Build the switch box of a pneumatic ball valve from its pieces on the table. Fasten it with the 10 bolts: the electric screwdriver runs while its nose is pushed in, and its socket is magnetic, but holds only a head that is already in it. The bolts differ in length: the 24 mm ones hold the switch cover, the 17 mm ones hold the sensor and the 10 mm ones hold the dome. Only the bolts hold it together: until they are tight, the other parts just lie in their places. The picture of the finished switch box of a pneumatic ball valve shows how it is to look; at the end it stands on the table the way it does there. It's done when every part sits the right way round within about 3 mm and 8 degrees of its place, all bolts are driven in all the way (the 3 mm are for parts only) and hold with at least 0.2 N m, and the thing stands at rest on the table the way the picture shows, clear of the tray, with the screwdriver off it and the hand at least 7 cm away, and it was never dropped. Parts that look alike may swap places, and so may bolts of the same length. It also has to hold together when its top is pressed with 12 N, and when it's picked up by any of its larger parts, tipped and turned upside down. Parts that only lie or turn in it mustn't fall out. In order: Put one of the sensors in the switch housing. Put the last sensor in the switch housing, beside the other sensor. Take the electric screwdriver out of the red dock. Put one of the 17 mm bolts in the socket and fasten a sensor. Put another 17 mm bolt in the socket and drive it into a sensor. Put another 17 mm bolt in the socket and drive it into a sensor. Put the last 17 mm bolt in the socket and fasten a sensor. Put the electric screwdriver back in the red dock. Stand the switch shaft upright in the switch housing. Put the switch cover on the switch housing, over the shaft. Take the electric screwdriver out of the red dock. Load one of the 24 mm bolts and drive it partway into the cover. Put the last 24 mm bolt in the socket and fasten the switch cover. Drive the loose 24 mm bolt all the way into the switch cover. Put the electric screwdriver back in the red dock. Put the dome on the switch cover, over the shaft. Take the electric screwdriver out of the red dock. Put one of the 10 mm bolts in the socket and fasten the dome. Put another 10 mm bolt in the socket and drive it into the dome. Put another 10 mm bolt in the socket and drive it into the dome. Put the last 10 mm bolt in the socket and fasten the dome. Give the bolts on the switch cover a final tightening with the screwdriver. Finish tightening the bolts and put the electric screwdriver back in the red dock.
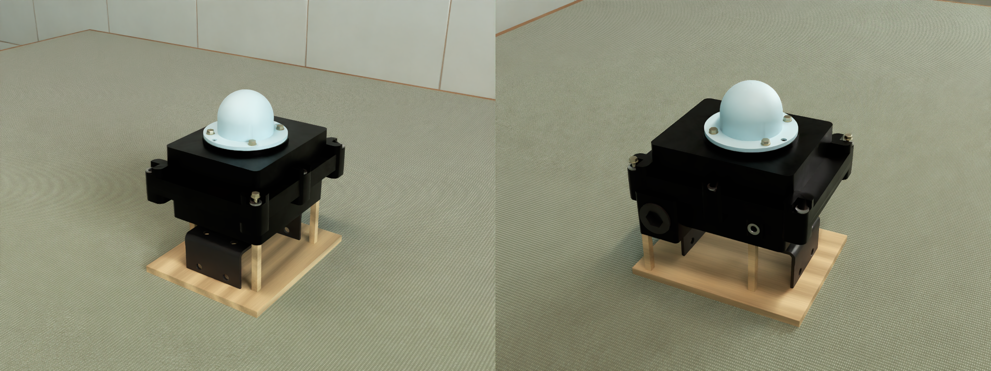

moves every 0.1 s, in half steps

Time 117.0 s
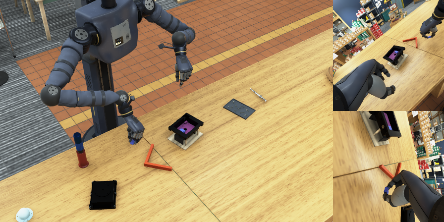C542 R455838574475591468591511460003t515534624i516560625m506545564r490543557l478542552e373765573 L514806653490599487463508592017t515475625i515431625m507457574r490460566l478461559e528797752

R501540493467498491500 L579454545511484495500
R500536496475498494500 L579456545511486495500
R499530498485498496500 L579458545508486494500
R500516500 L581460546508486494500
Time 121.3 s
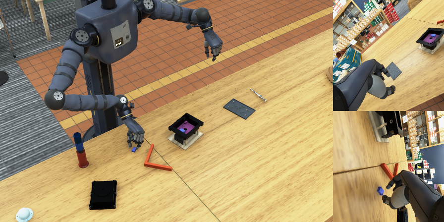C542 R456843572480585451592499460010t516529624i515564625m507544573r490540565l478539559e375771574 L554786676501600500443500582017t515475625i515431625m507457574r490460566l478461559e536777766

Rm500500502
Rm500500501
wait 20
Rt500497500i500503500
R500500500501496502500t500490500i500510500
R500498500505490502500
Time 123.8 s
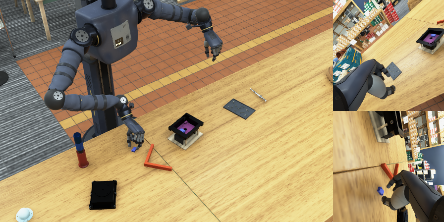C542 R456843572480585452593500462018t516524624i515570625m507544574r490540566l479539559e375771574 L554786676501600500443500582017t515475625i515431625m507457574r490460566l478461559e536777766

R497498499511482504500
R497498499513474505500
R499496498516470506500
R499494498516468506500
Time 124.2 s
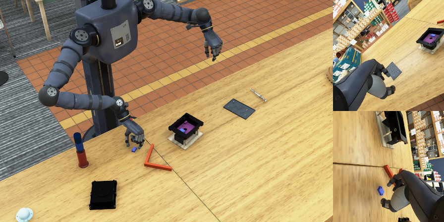C542 R456843572486589457598507481025t515519624i515574625m507544574r490540566l479539559e369766574 L554786676501600500443500582017t515475625i515431625m507457574r490460566l478461559e536777766

R497496499517468508500
R497496499517468508500
R499496498519468507500
R499498498519468507500
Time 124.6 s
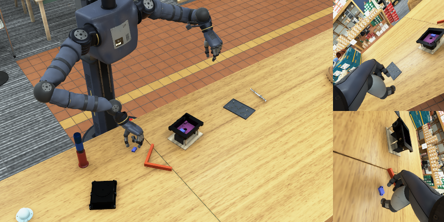C542 R456842572490594466599513507025t516519624i515574625m507544574r490540566l479539559e366760574 L554786676501600500443500582017t515475625i515431625m507457574r490460566l478461559e536777766

R499498498517468508500
R499498498516468506500e508476494
R501496497519468507500
R501496497519468507500
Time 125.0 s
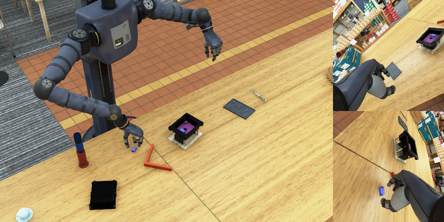C542 R456842572492597476593516532025t516519624i515574625m507544574r490540566l479539559e367755573 L554786676501600500443500582017t515475625i515431625m507457574r490460566l478461559e536777766

R502498499517466508500
R500498500517466508500
R500496500519468507500
R500498500519468507500
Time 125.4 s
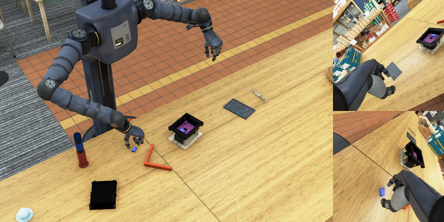C542 R456841572492599487582514556025t516519624i515574625m507544574r490540566l479539559e371755571 L554786676501600500443500582017t515475625i515431625m507457574r490460566l478461559e536777766

R499498498517466508500
R502498499517466508500
R502498499519468507500
R501498497519468507500
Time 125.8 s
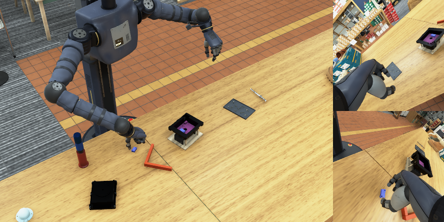C542 R456841572489599498564509576025t516519624i515574625m507544574r490540566l479539559e378758570 L554786676501600500443500582017t515475625i515431625m507457574r490460566l478461559e536777766

R501498497517468508500
R501498497517468508500
R502498499514470507500
R502498499514472507500
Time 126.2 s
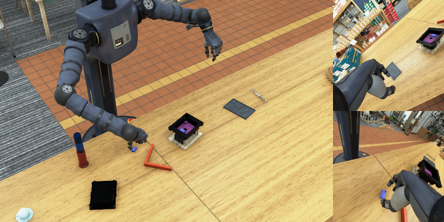C542 R456840572483598506544502590025t516519624i515574625m507544574r490540566l479539559e388761570 L554786676501600500443500582017t515475625i515431625m507457574r490460566l478461559e536777766

R502510499509480505500
R502524499504492503500e526508503
R500522500
hold
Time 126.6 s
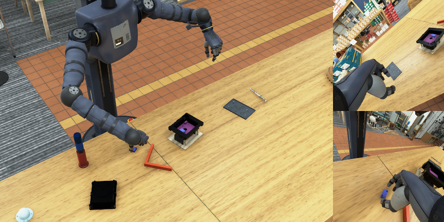C542 R456844572481598508539500592025t516519624i515574625m507544574r490540566l479539559e394763570 L554786676500600500443500582017t515475625i515431625m507457574r490460566l478461559e536777766

hold
hold
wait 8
R499506498
R499514498
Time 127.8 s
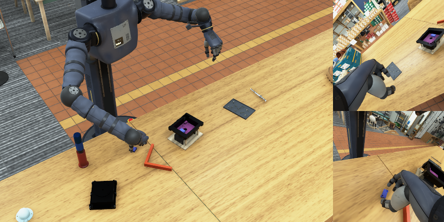C542 R456844572481598508539500592025t516519624i515574625m507544574r490540566l479539559e395764570 L554786676501600500443500582017t515475625i515431625m507457574r490460566l478461559e536777766

R499520498500498500500
R497520499
R498512501
R500504500
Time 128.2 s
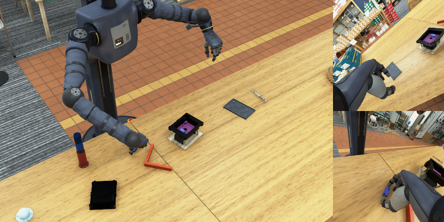C542 R456848571481598508538500592025t516519624i515574625m507544574r490540566l479539559e396766571 L554786676501600500443500582017t515475625i515431625m507457574r490460566l478461559e536777766

Rt499500500
Rt499501500
Rt499505500i500496500
Rt499504500
Rt499504500
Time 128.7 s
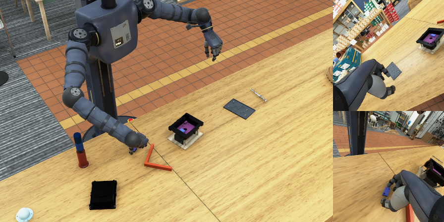C542 R456848571481598508538500592023t516520624i515572625m507544574r490540566l479539559e396766571 L554786676501600500443500582017t515475625i515431625m507457574r490460566l478461559e536777766

Rt499504500i500496500
R499504503t499504500
Rt499505500i500496500
Ri499496500
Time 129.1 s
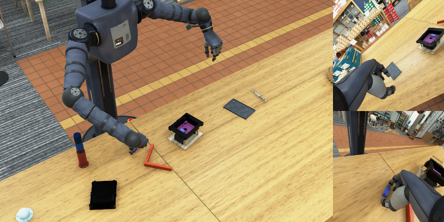C542 R456848571481598507538501592021t516520625i515568625m507544574r490540566l479539559e396766571 L554786676501600500443500582017t515475625i515431625m507457574r490460566l478461559e536777766

Rt499506500i499496500
Rt499507499i500496500
Ri500495500
R499504503t499508499i500495500
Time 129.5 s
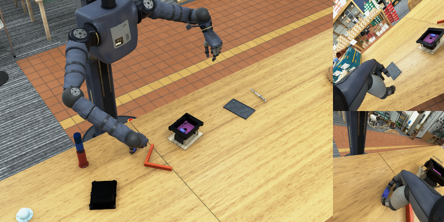C542 R456848571481598507538501592016t516523625i515563625m507544574r490540566l479539559e396765571 L554786676501600500443500582017t515475625i515431625m507457574r490460566l478461559e536777766

R501502502t500503500i501495500
Rt500505499i501496498
Rt501510498i502491497m500499498r500500498l500500498
Rt501516496i502487495m500500497r500500497
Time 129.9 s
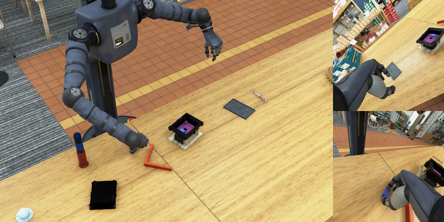C542 R456848571481598508538500592013t516524625i516562625m507544573r490540566l479539559e396766571 L554786676501600500443500582017t515475625i515431625m507457574r490460566l478461559e535777766

Rl501500497
R499502503t501516496i502487496m500500497r500500497
Rm500500497r500500497l501501497
Rm500500497
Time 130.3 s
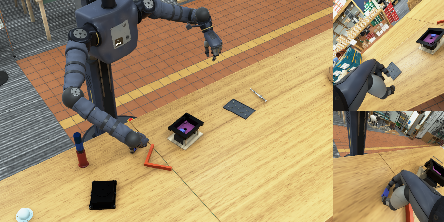C542 R456848571481598508538500592012t516525624i516561625m507544569r490540562l479539556e396766571 L554786676501600500443500582017t515475625i515431625m507457574r490460566l478461559e536777766

Rt501514497m500500497r500500497l500500498
R500496500t501511498i501490497m500500497l500500498
R500490500t501509498i501492497m500500497r500501497l500500498
R500482500t501508498i501493498m500500497l500501498
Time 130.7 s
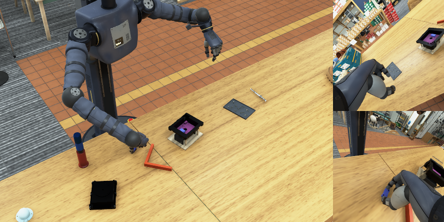C542 R456847571481598508538500593013t516525624i516561625m507544566r491540559l479540553e395765571 L554786676501600500443500582017t515475625i515431625m507457574r490460566l478461559e536777766

R500478500
R500476500t500507499i500494499m500501499r499501499l500501499
R498476501t500506499r499502500l500501500
R497484499m500500501
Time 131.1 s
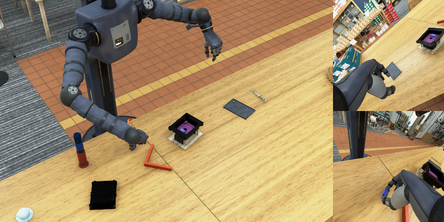C542 R456842572481598508538500592013t516526624i515562626m507545564r490542557l479541552e393763570 L554786676501600500443500582017t515475625i515431625m507457574r490460566l478461559e536777766

R500494500t501505499i501494498r500501501l500500501
Rm500499502r500500501
Rl500499501
Rt500505499r500499501
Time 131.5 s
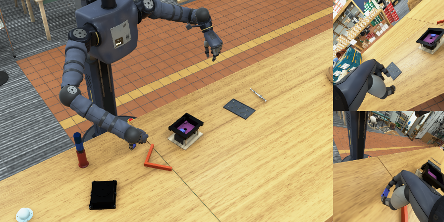C542 R456841572481598508538500592013t516525624i515562625m507544565r490542558l478541553e393763570 L554786676501600500443500582017t515475625i515431625m507457574r490460566l478461559e536777766

Rm499500501l501500501
hold
hold
hold
Rm500500501
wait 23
R500498500
R512486506500502500500
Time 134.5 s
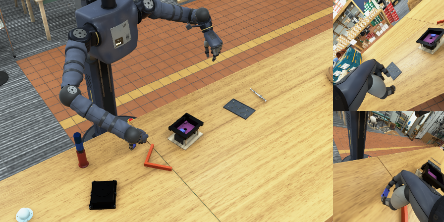C542 R456841572481598508538500592013t516525624i516562625m506544567r490541559l479541554e393763570 L554786676501600500443500582017t515475625i515431625m507457574r490460566l478461559e536777766

R526472512500504500500
R547462520500506500500e522482496
R566456527500508500500 Le503498501
R583450530500510500500
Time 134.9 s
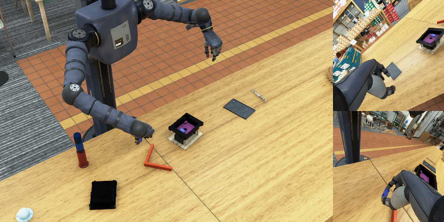C542 R465834576481598509542500591013t516525624i516562625m506544567r490541559l479541554e398760569 L553786676501600500443500582017t515475625i515431625m507457574r490460566l478461559e536777766

R590448531500512500500
R589450533500512500500
R588452536499512498500
R589458538499512498500e561482513
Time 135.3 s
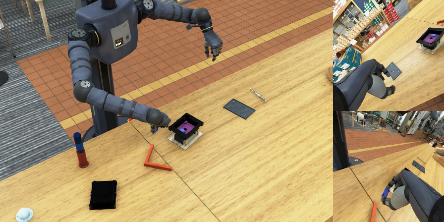C542 R485823583482598510550500587013t516525624i516562625m506544567r490541559l479541554e410757571 L554786676501600500443500582017t515475625i515431625m507457574r490460566l478461559e536776766

R590466541500512500500
R597476545500512500500
R600488543499512498500
R589510538499510498500e574506536
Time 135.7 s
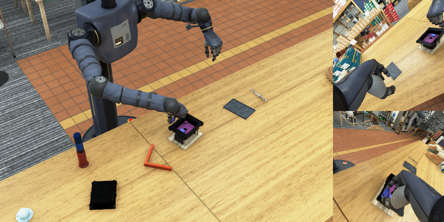C542 R506817592483598512557500582013t516525624i516562625m506544567r490541559l479541554e427756577 L554786676501600500443500582017t515475625i515431625m507457574r490460566l478461559e535776767

R569532529499508498500
R541542516
R516544506499502498500
R503542501
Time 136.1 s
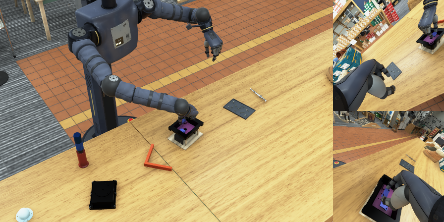C542 R516825597484598512561500580013t516525624i516562625m506544567r490541559l479541554e437760583 L554786676501600500443500582017t515475625i515431625m507457574r490460566l478461559e536776767

R500534500
R498520501
hold
hold
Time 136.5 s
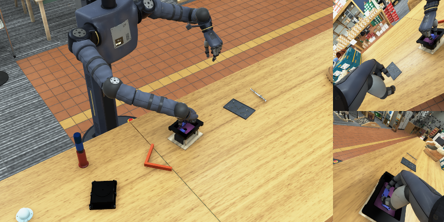C542 R516830597485598512561500579013t516525624i516562625m506544567r490541559l479541554e437763584 L554786676500600500443500582017t515475625i515431625m507457574r490460566l478461559e536776767

hold
hold
hold
R500500500
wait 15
R496504500
R492506502503500501500
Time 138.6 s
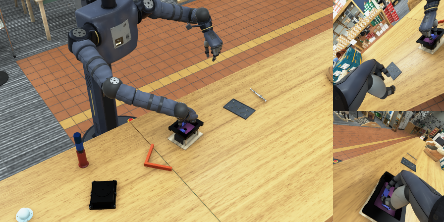C542 R516830597485598512561500580013t516525624i516562625m506544567r490541559l479541554e437763584 L554786676501600500443500582017t515475625i515431625m507457574r490460566l478461559e536776767

R493508499
R496508497
R499508498
R500506500
